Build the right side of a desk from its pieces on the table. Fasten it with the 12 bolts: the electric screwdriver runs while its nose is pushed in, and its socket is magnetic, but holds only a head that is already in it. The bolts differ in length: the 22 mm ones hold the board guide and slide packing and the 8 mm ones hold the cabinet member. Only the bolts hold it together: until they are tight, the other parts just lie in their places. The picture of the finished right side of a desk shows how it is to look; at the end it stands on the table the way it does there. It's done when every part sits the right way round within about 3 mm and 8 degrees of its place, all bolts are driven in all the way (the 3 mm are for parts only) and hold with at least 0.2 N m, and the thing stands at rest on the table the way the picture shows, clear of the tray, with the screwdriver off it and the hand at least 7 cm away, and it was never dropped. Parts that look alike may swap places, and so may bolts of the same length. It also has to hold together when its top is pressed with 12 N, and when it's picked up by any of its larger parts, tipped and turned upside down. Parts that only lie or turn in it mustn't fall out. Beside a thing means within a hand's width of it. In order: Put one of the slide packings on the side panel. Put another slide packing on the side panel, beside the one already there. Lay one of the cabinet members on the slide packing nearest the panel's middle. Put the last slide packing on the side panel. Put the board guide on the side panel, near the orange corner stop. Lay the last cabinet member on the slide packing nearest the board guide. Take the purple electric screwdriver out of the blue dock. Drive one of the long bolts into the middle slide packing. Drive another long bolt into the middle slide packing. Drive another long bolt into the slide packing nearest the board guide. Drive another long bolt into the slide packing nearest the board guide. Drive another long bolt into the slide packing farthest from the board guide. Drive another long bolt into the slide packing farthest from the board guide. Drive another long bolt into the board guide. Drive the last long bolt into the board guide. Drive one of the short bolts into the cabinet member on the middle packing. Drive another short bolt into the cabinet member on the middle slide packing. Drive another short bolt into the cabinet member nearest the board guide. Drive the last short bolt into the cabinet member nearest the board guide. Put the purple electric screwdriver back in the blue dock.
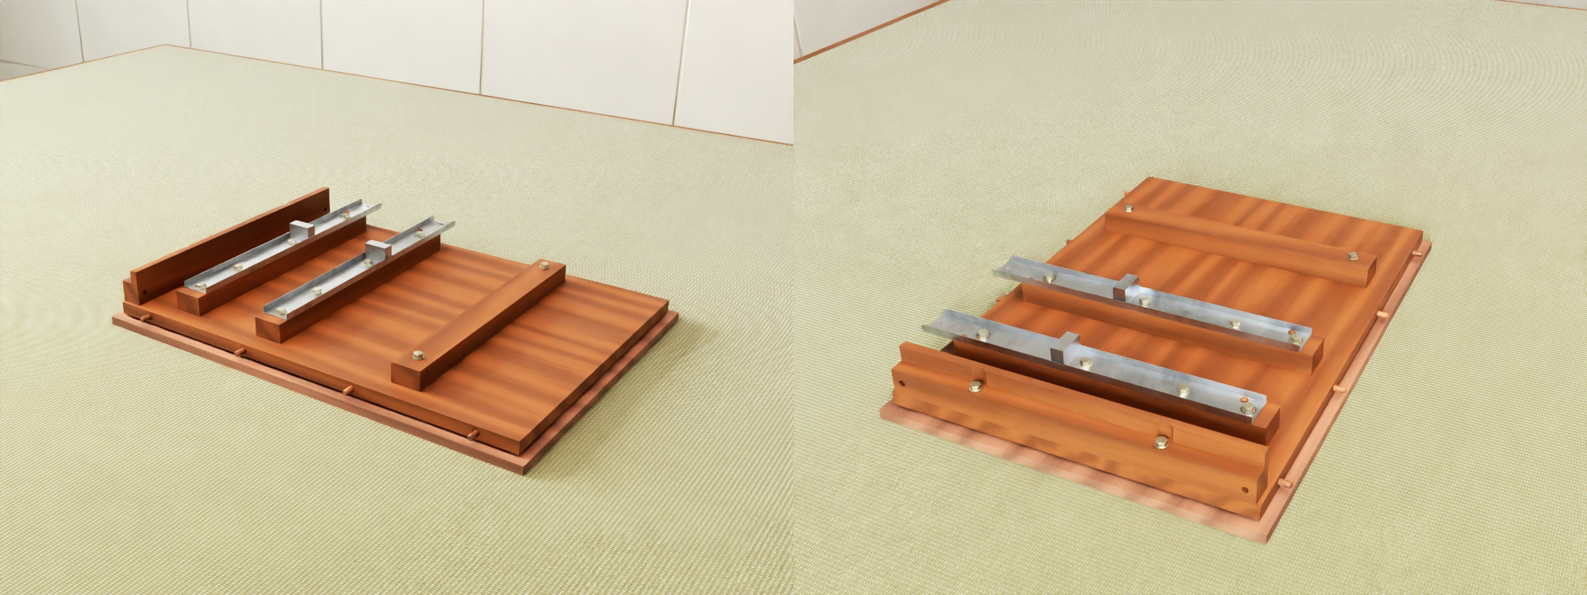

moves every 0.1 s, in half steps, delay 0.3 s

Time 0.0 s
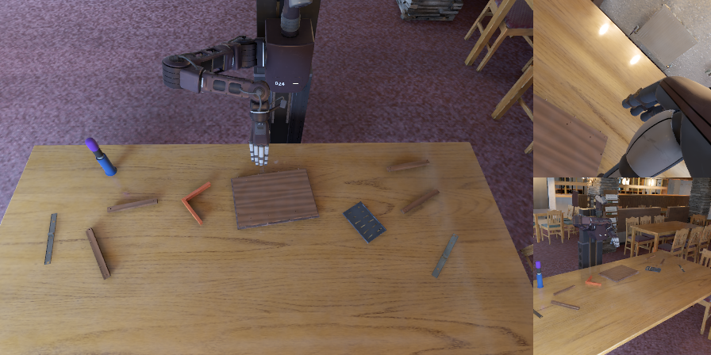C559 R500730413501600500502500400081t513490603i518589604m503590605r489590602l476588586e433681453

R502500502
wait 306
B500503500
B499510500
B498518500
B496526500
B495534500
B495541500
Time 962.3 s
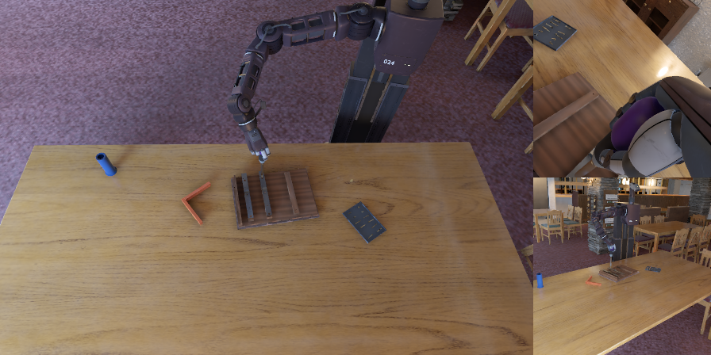C559 R500747424516598509544501410021t513523604i519555605m505559605r492536547l482535543e505682498

hold
hold
hold
hold
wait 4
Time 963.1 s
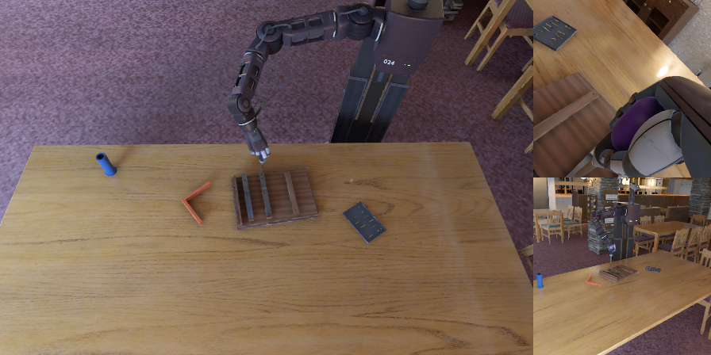C559 R500747424516598509544501410021t513523604i519554605m505559605r492536547l482535543e505682498

hold
hold
hold
hold
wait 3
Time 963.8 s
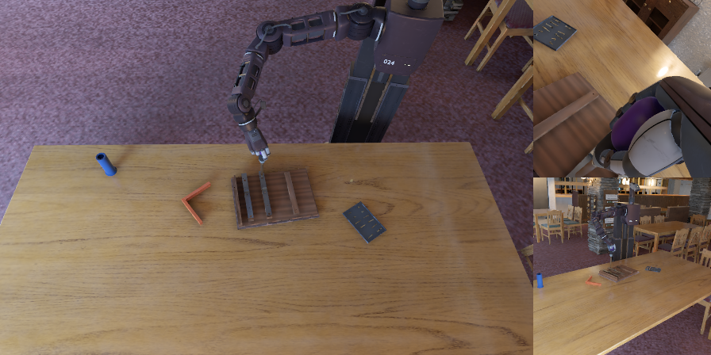C559 R500747424516598509544501410021t513523604i519554605m505559605r492536547l482535543e505682498

hold
hold
hold
hold
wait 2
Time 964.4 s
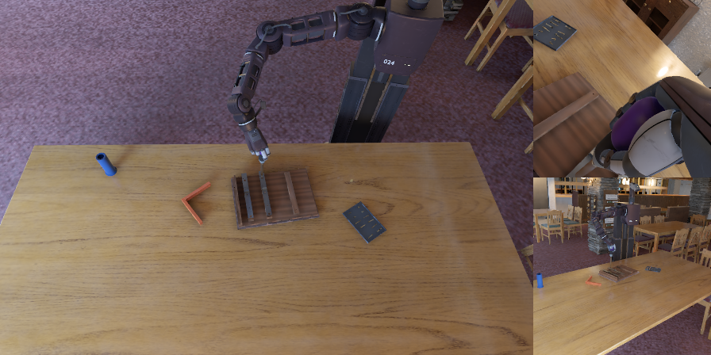C559 R500747424516598509544501410021t513523604i519554605m505559605r492536547l482535543e505682498

hold
hold
hold
hold
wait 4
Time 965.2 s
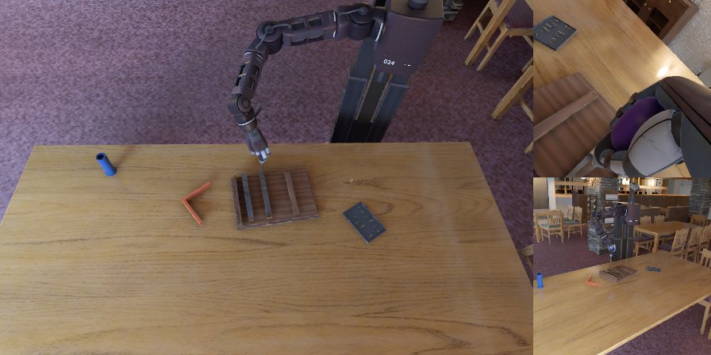C559 R500747424516598509544501410021t513523604i519554605m505559605r492536547l482535543e505682498

hold
hold
hold
hold
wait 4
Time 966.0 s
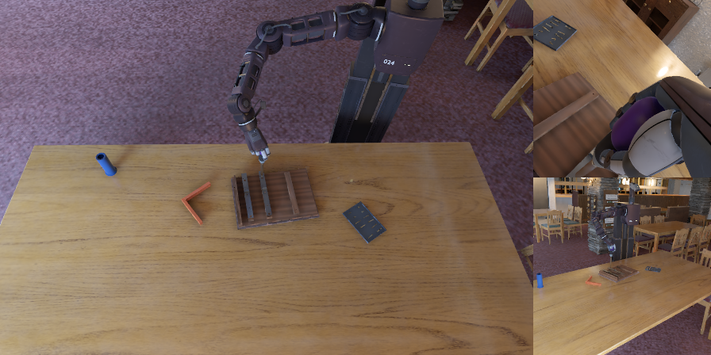C559 R500747424516598509544501410021t513523604i519554605m505559605r492536547l482535543e505682498

hold
R504498504
R504500506
R504500508
R504500506
R504500504
